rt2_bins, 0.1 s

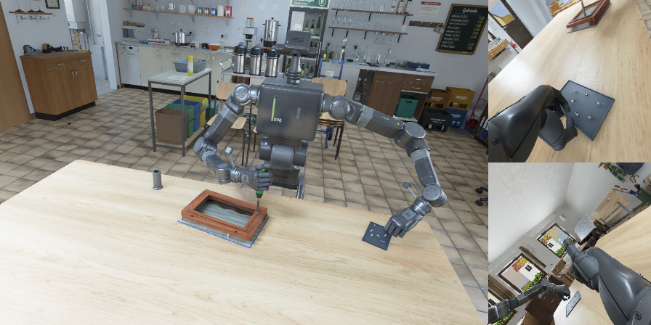R 383 7 235, -37 92 11, 92 35 16, 0, tips 65 95 80, 22 46 76, 5 41 73, -11 39 72, -28 42 73. L 330 499 23, -13 -12 -98, -63 77 -1, 2, tips 17 -34 106, 18 -60 108, 6 -43 74, -10 -40 66, -21 -39 59. Base. Camera 1392 79 779, -87 -17 -45, -23 97 7

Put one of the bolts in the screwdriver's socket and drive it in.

0 128 128 128 128 128 128 255 128 128 128 128 128 128 128 128 128 128 128 128 128 128 128 128 128 127 128 128 128 252 128 127 128 128 128 128 128 128 128 128 128 128 128 128 128 128 128 128
